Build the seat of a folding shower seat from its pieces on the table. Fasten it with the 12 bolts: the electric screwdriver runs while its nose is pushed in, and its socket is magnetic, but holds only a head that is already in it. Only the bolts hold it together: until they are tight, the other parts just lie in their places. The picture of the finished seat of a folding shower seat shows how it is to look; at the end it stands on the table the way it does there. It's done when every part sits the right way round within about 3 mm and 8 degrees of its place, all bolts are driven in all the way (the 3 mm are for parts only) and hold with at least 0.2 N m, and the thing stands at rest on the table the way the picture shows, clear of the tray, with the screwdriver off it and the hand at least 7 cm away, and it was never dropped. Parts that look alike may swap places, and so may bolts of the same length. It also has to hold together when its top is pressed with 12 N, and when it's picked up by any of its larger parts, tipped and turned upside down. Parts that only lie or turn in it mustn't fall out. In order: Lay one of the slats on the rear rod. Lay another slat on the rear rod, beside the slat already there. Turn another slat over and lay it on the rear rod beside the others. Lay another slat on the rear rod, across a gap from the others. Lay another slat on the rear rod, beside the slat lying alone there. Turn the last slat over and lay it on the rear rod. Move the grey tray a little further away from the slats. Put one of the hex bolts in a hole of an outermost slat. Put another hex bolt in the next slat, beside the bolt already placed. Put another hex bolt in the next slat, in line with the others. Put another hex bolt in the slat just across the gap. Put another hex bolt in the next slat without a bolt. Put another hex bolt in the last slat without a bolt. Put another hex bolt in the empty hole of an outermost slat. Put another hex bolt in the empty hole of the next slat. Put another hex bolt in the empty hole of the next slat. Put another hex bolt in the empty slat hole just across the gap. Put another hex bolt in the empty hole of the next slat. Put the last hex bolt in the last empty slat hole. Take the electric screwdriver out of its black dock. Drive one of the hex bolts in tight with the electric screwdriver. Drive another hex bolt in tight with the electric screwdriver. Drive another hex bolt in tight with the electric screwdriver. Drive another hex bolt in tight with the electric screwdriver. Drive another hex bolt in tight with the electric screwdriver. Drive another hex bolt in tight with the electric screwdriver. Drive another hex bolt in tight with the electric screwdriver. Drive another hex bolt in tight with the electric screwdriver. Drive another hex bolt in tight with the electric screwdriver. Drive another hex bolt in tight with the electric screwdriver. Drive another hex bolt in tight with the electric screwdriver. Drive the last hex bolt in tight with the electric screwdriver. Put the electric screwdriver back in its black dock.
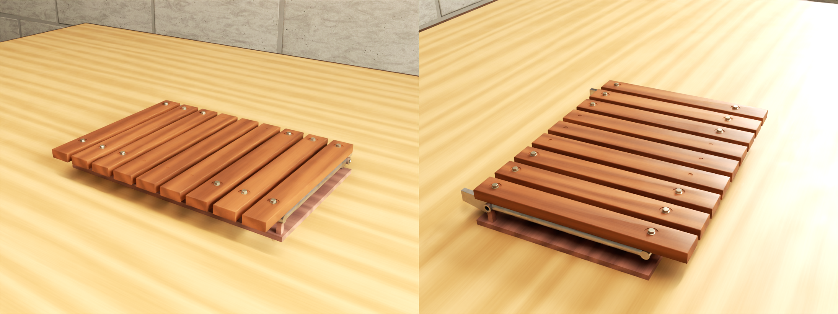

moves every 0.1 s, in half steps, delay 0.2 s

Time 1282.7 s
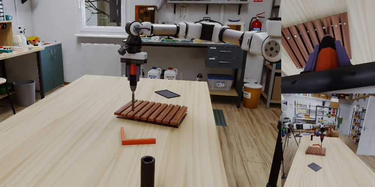C517 R489572541499600500407499538030e577517566

hold
R502500501
R503500502
R502500504
R499498502
R497500500
R496500495
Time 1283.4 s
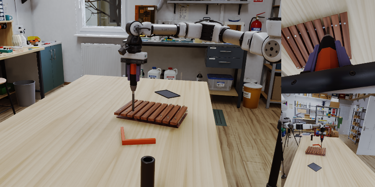C517 R489572542500600499407500538030e577517566

R499500494
R502500494
R505500496
R506500499
R503500502
